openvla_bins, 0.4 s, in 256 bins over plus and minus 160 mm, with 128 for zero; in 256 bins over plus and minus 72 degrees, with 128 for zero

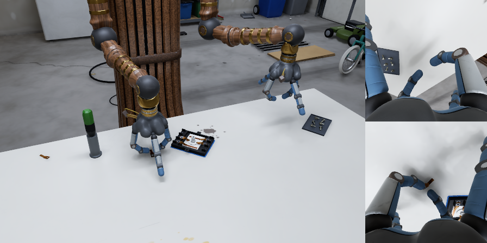R -122 117 1136, -1 83 56, 95 -17 27, 16, tips 0 -18 163, 146 0 157, 0 18 163, -146 0 157. L 420 -97 1261, -1 83 56, -93 19 -30, 33, tips 0 26 163, 145 0 158, 0 -26 163, -145 0 159. Base. Camera 745, 1 -83 -56

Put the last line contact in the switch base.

128 136 135 128 128 128 21 128 128 128 128 128 128 128 128 128 128 128 128 128 128 128 128 128 128 43 128 128 128 128 128 128 128 128 128 128 128 128 128 128 128
